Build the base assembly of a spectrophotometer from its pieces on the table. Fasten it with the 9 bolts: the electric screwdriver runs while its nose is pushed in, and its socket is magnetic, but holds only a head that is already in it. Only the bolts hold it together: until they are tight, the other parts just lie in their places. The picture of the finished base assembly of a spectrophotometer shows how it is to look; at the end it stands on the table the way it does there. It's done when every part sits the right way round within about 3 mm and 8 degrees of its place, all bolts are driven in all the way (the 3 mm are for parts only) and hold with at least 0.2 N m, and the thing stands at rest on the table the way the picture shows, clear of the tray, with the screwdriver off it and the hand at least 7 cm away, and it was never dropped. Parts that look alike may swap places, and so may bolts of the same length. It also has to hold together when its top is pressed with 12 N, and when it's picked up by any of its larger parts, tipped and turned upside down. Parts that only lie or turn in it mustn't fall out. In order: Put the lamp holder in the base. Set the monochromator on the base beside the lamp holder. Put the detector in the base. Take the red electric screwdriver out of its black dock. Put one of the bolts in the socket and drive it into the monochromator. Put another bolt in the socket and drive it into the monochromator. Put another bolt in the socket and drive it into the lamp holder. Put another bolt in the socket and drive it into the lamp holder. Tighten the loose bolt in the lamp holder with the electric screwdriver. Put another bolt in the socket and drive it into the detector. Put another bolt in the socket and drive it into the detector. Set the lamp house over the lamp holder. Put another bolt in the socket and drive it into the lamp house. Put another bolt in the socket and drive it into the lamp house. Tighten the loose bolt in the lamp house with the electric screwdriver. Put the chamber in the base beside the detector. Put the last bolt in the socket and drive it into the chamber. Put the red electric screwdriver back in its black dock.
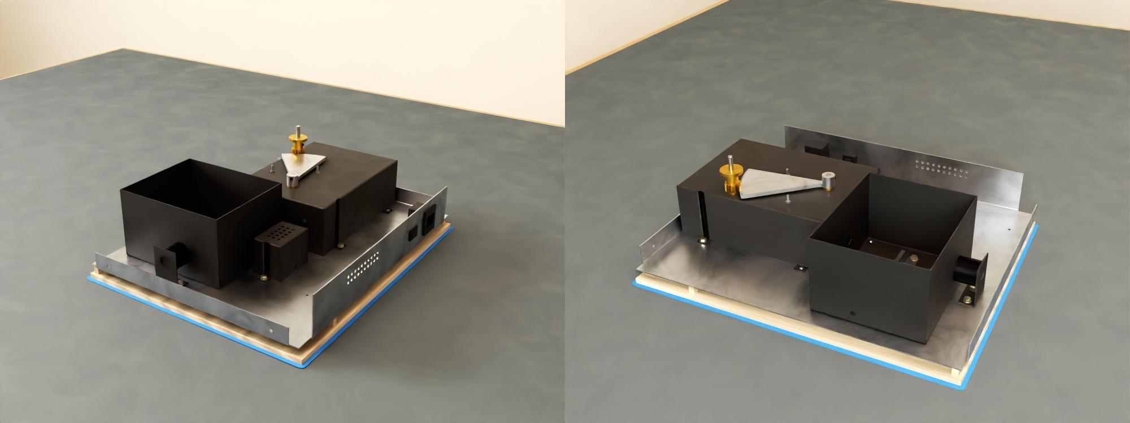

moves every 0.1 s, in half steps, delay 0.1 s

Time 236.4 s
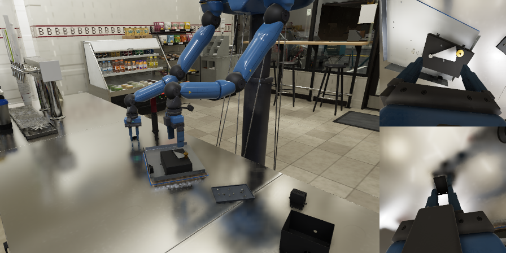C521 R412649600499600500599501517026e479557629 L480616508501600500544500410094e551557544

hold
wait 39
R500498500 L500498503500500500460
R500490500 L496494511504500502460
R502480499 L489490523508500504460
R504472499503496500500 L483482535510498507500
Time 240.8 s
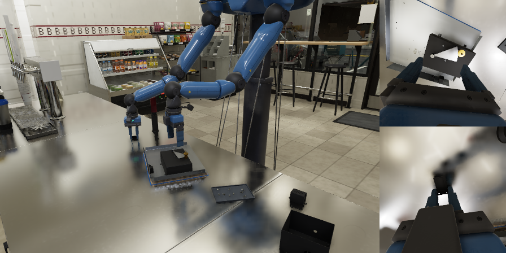C521 R412647600499600500599501517026e481558630 L479615510499600503544503410087e551557545

R506468498506492505500 L477478542514498509460
R514470492519480516500 L475476546516498511471
R522472486529468526500 L475474546517498510500
R530474483534460529500 L476474545517500510500
R531474482537458533500 L476472545517500510500
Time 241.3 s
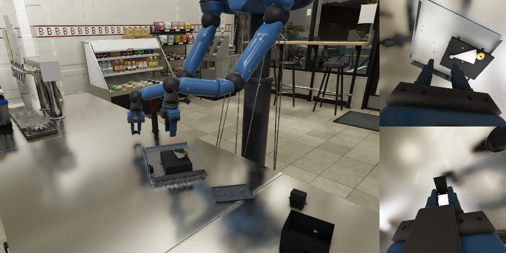C521 R417639597480597517591511540026e495566629 L472609523490598517545520413044e550557546

R530474480535456534500 L477474547516500508500
R529474479535454534500 L476474548516500508500
R528472477534454532500 L476474548518500507500
R528472477534454532500 L476474545518500507500
R528472474534452532500 L476474545519502508500
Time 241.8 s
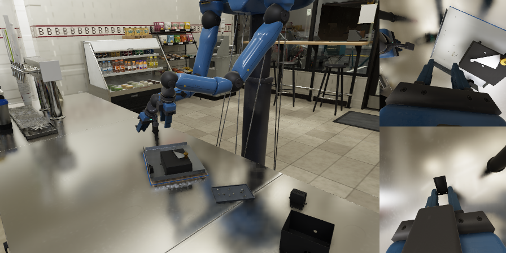C521 R425632591446579529564516575026e509571631 L466602534484594531543535417044e549557547

R529472471534452532500 L475472546519502508500
R529472471533452531500 L475472546518502507500
R530472473533452531500 L476474545516502505500
R530472470531452532500 L476474545516500505500
R532472469531452532500 L478476544516502505500
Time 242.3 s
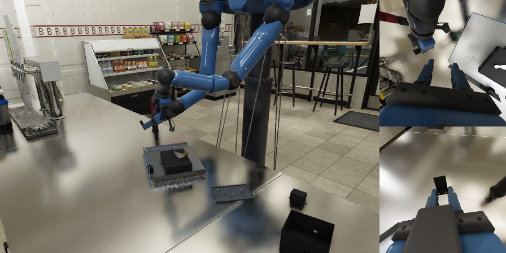C521 R433624584415550517520501598026e522575638 L459595547478586546539551423044e546555548

R533470468532454533500 L483486538514502505500
R533470468532454533500 L486498528510500503500
R533474468531452532500 L492512519
R535474467531452532500 L494516515
R537472465532454533500 L494520515
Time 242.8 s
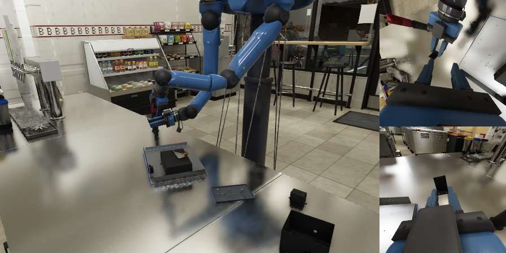C521 R442616574403520485479470593026e530577650 L455594555477581554537559428044e544553550

R538474467529456533500 L495518514
R531480475523464528500 L496514511
R521486482517474520500 L498510507
R512494489508486511500
R503498498 L500502500
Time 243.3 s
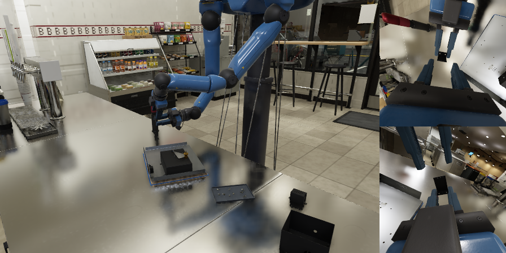C521 R450611567410503456462443573026e534576659 L454598558477581554537559428044e543554551

hold
hold
hold
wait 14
L500502503
L499504506
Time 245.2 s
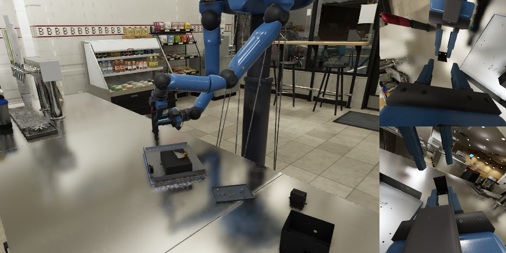C521 R450611567410503456463443573026e534576659 L454599558477581554537559428044e543554551

L499508508
L498512511
L497514512
L494514512
L496512511
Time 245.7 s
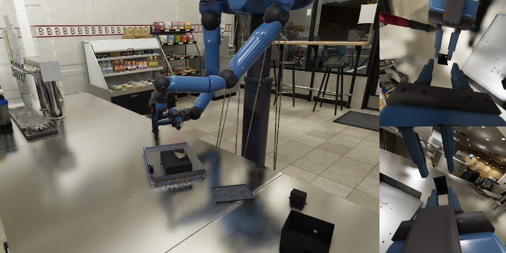C521 R450611567410503456463443573026e534576659 L453602561477581554537559428044e543553553

L497512510
L496512508
L496512508
L498508507
L498506504
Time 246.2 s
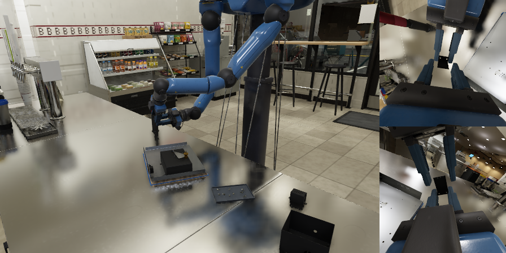C521 R450611567410503456463443573026e534576659 L452605564477581554537559428044e542553554

hold
hold
L501498502501500502460
L501500502501500502460
L500500500500500500460
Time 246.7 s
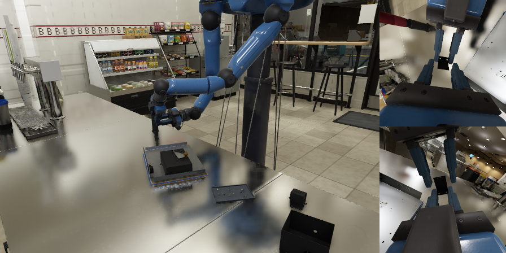C521 R450611567410503456463443573026e534576659 L451606564476580554536559428044e542553554

hold
hold
L500500500500500500467
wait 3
L501498502
hold
hold
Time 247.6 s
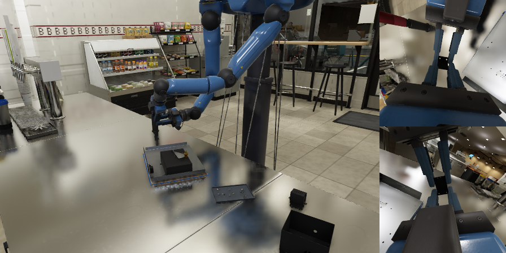C521 R450611567410502456463443573026e534576659 L451606564476581554536559428026e542553554

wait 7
R500500500502500499515
R499500498502500499514
hold
hold
R500500500
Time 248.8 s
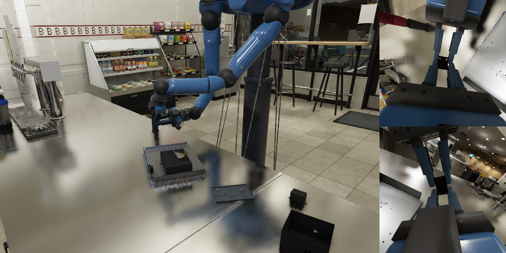C521 R450611567410503456463443573037e534576659 L451606564476581554536559428026e542553554

hold
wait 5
R503498500
R507498502
R511500504
R516500508
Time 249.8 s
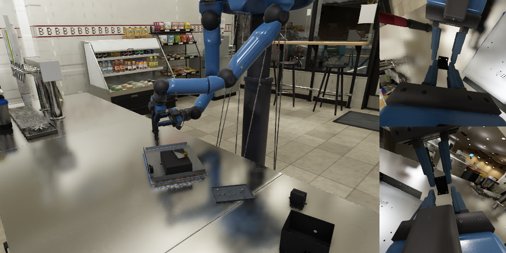C521 R452611568410503456462443573040e534576660 L451606564476581554536559428026e542553554

R520500510
R524498512
R528498514
R528498514
R526498511
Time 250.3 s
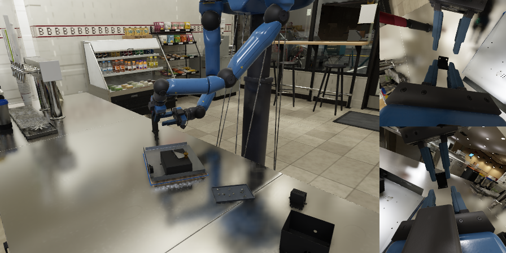C521 R458611571410503456462443573040e535576665 L451606564476581554536559428026e542553554

R520498510
R512500506
R507500502
hold
hold
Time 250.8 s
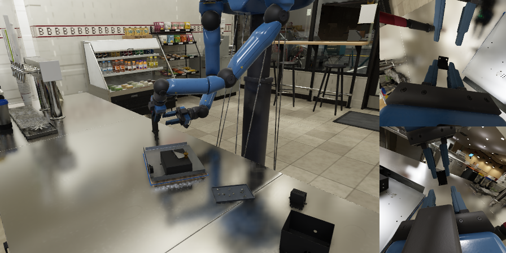C521 R462611573410503456462443573040e535575668 L451606564476581554536559428026e542553554

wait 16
R501500504 L500498497500502500500
R500500510500500503500 L504494495498504501500
R499498518 L508496494495510504500
R497498527498500501500 L512500493489516506500
R496498535 L515506494484526509500
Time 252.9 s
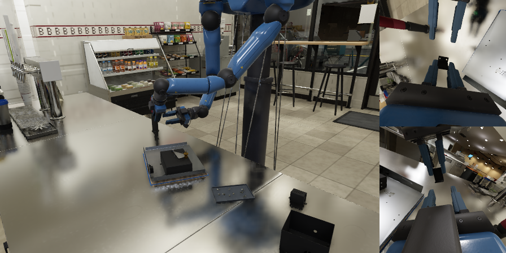C521 R461611576410502456463442573040e536575669 L453605563478582553531558425026e542553553

R497498542498500501500 L518512494480534513500
R497500547 L521520494475542513500
R496500548500500503500 L524526495472548513500
R496498548 L524528495472552513500
R496498548 L523530498472554513500
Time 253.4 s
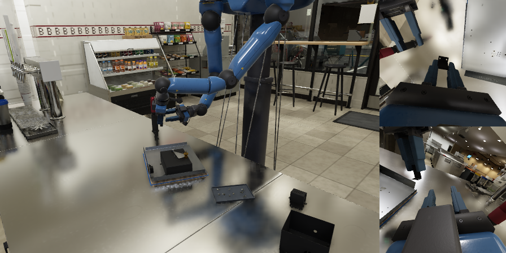C521 R460610589410501456464443573040e543572678 L459611561487591540487538409026e544556556

R496498548 L523530498474554512500
R496500545500500497500 L524528495476554511500
R496500538 L525528497476554508500
R497500532502502499500 L525530497476554508500
R498500524502502499500 L522528496478556507500
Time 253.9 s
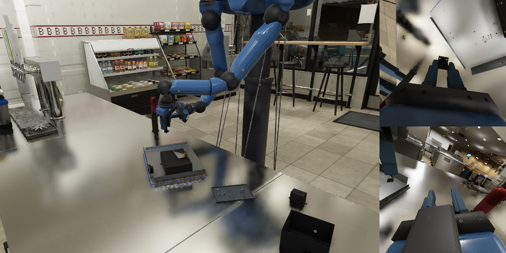C521 R459610601410502456463443573040e552569682 L465620560494597522438514423026e548559561

R498500514 L522528496478556504500
R498500507 L522528496478554501500
R500500503 L520528497480552500500
L516530498483544500500
L513530498487534500500
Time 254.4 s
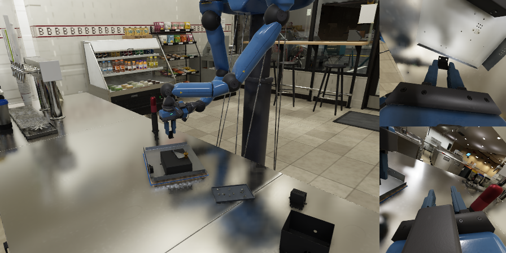C521 R459610603410503457463443573040e554568682 L471628559500600505408502461026e550561565

L509526498492524499500
L506522498496514501500
L503518500498506501500
L501514502
L500506500
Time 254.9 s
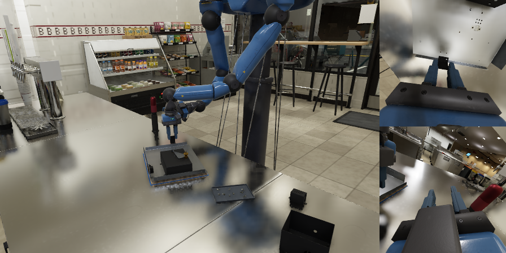C521 R459610603410503457463443573040e554568682 L472634559500600501404501473026e551561566

hold
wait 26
L501502502498500501500
L502508503
L502514506497500500500
L501518504
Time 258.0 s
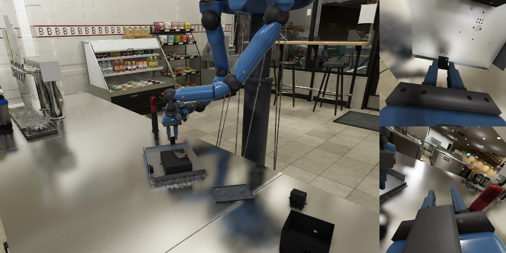C521 R459610603410503457463443573040e554568682 L473635559500600500404500472026e551562566

L500520503
L500518503
L500514503
L498510501
L500506500
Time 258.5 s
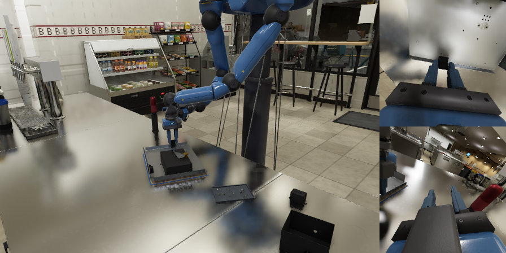C521 R459610603410503457463443573040e554568682 L472640560500600499404500473026e549561566

hold
hold
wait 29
L500502500
L500500500501500502515
L500500500501500502509
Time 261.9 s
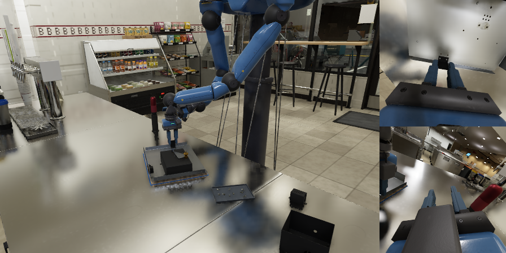C521 R459610603410503457463443573040e554568682 L472640560500600499404500473026e550561566

hold
L501500502
hold
hold
hold
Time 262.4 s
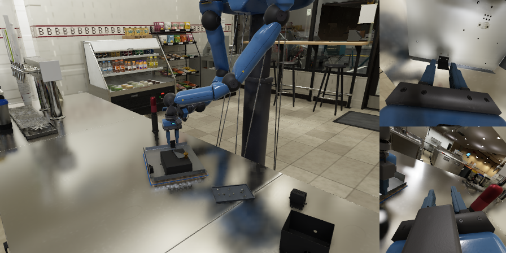C521 R459610603410503457463443573040e554568682 L472640560500600500404500473035e550561566

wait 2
L500498500
L500496500
L500494500
L500490500
L500486500
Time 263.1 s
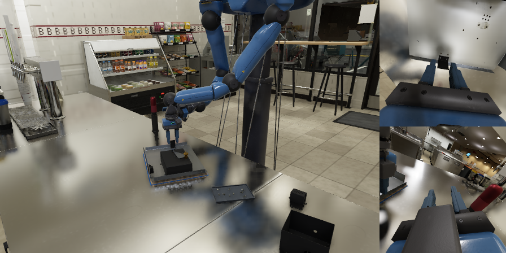C521 R459610603410503457463443573040e554568682 L472639560500600500404500472035e550561566

L500484500
L500484500
L500486500
L500490500
L502494499
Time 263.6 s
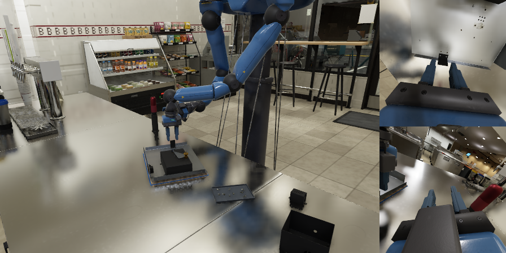C521 R459610603410503457463443573040e554568682 L472635560499600500404499472035e551562566

hold
L500498500
hold
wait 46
L500490500
L500476500
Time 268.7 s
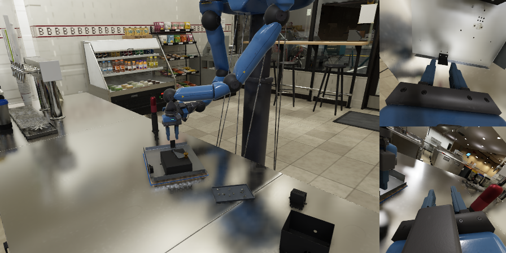C521 R459610603410503457463443573040e554568682 L472634560500600500404500472035e552562566

L500472500
L500474500
L501482502
hold
L500500500
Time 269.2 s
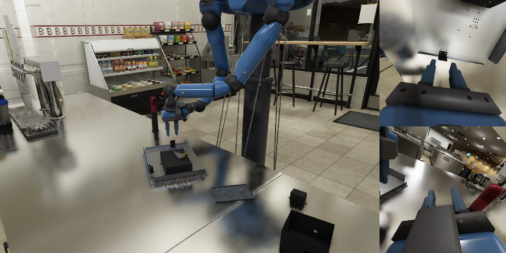C521 R459610603410503457463443573040e554568682 L472628560500600500404499472035e552563566

hold
hold
R500492500 L502492499
R500478500e503478500 L502478499e500480500
R501466502e502462499 L500466500e498462501
R501466502e499460498 L498466501e498460501
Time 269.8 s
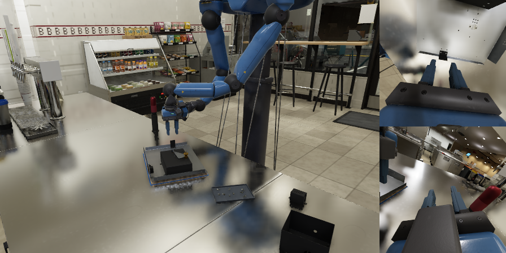C521 R458607603410503457463443573040e555564682 L472625560500600500404500472035e552558566

R502478499 L501478502
hold
hold
R498498501
hold
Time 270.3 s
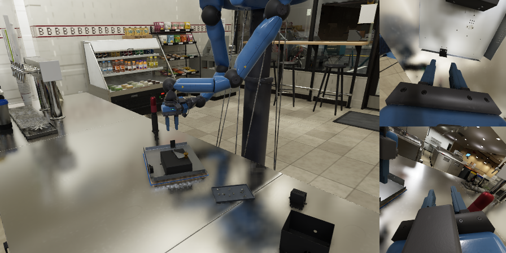C521 R459603603410503457463443573040e554562682 L473621560500600500404500472035e552556566

hold
B500501500
B500507500
B500517500
B500529500
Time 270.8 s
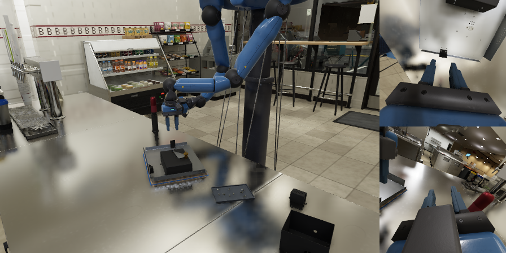C521 R460603601410503457463443573040e557562680 L474621558500600499404500472035e555556564

B500539500
B500546500
B500552500
B500555500
B500556499
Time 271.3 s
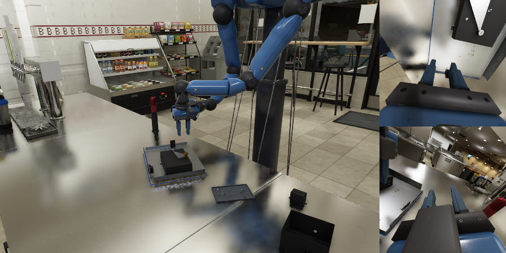C521 R478603580410503457463442573040e574562660 L492621537500600500404500472035e572556544

B500554499
B500551500
B500545500
B500537500
B499527500
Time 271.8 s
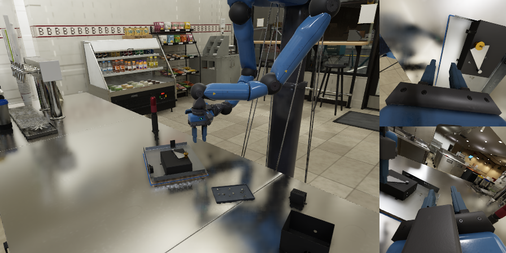C521 R494603561410502457463442573040e589562642 L508621518499600500404499473035e586556527

B499516500
hold
hold
hold
hold
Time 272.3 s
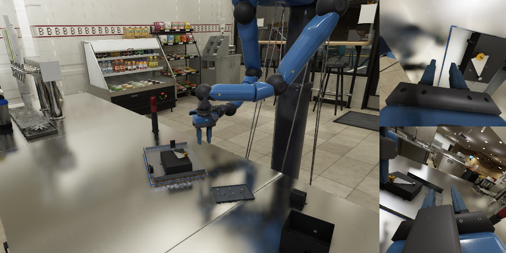C521 R498603558410503457463443573040e594562637 L512621515500600500404499473035e592556521

hold
hold
hold
hold
hold
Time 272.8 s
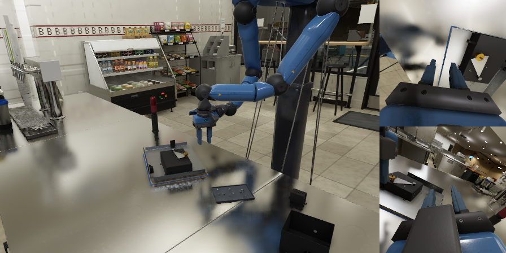C521 R498603557410503457463442573040e594562637 L512621514500600500404499473035e592556521

hold
hold
hold
hold
hold
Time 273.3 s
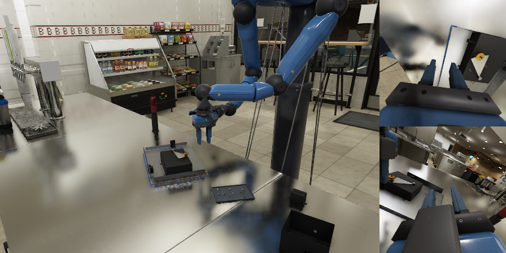C521 R498603557410503457463442573040e594562637 L512621514500600500404500473035e592556521

hold
hold
hold
R498498501500502500500
R493496508498508501500
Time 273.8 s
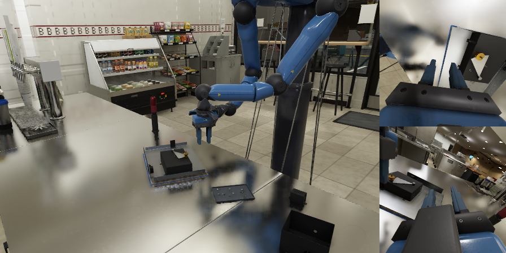C521 R498603558410503457464443573040e594562637 L512621514500600500404500473035e592556521

R488492517497514502521
R479490528494524502500
R469488538492536503500
R460484550493548500500
R454482562492556499500
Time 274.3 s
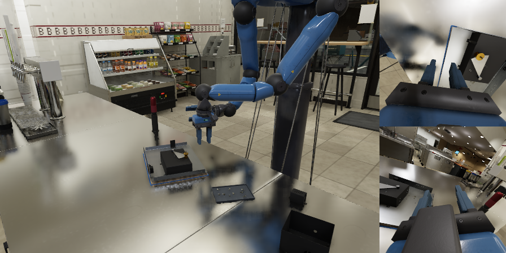C521 R492600565402499479483446582061e591563635 L512621514500600500404499473035e592556521

R452482566491560494500
R454482569490562490500
R454482569491562484500
R454482569489560478500
R454484569485556474500
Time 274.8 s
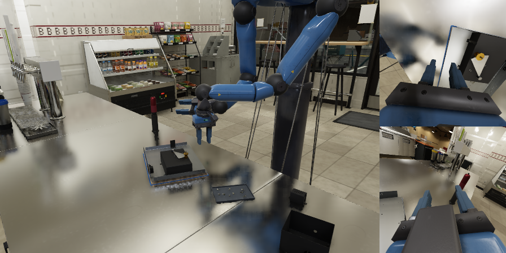C521 R479596583406509534526452584061e584568624 L512621514500600500404499473035e592556521

R454484569485552469500
R456484568481546464500
R454484566476542461500
R452484566472534459500
R448484564468526457500
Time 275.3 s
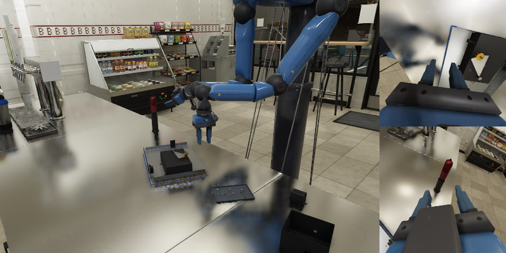C521 R465591604442549564546455576061e568570605 L512621514500600500404499473035e592556521

R447482562462518456500
R445480563459508458500
R444480562456496461500
R444480559454488465500
R443480555455480473500
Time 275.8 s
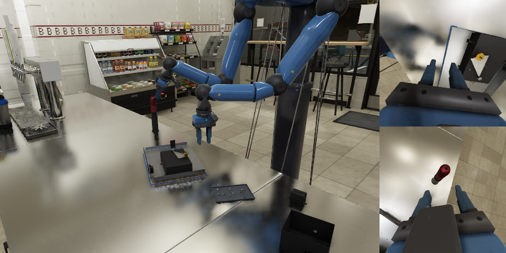C521 R449586621471588538533472590061e540565604 L512621514500600500404500473035e592556521

R446484548457474479500
R455490541465476486500
R465496531474478492500
R477504519481484494500
R487506512489490498500
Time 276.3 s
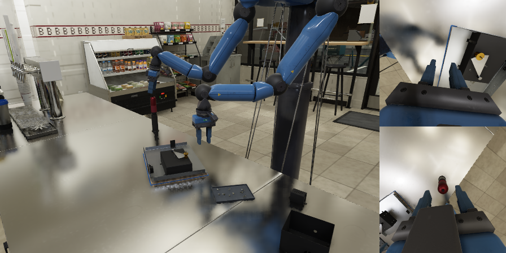C521 R438585631479598504510498599061e523557615 L512621515500600500404500473035e592556521

R495508506496496501500
R498508501
R502504499500500500500
hold
R500500500
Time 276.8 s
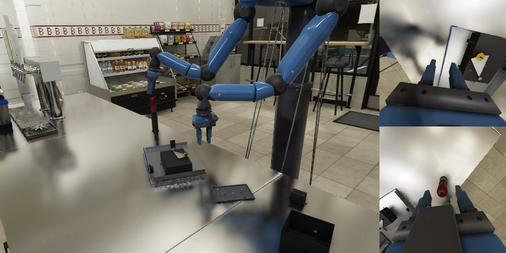C521 R437586632479598502508500600061e523556616 L512621514500600500404500473035e592556521

hold
hold
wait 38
R502502499
R503504498500500500486
R505512496
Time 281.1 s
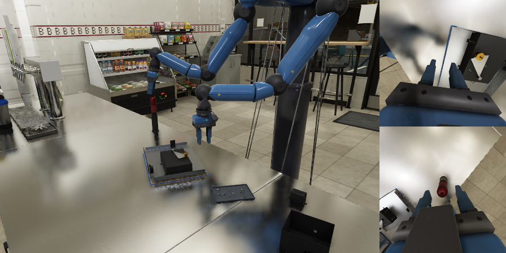C521 R437587632479598502508500600061e523557616 L512621514500600500404500473035e592556521

R505520496
R505530496
R504540495
R503546498
R500546500
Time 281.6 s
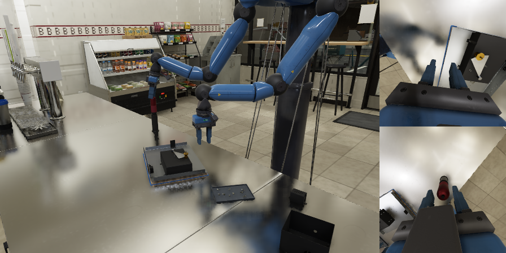C521 R438596631479598502508500600047e526559615 L512621514500600500404500473035e592556521

R500544500
R500538500
R503526500
R503516500
R500508500
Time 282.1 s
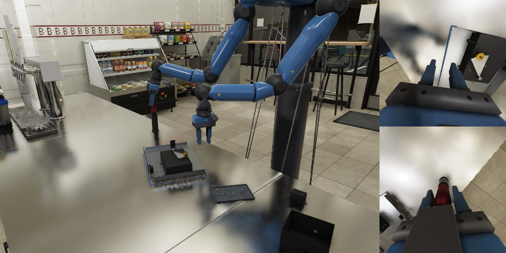C521 R438605631479598502508500600047e528559615 L512621514500600500404500473035e592556521

hold
hold
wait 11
R500502500
R500506500
R500510500
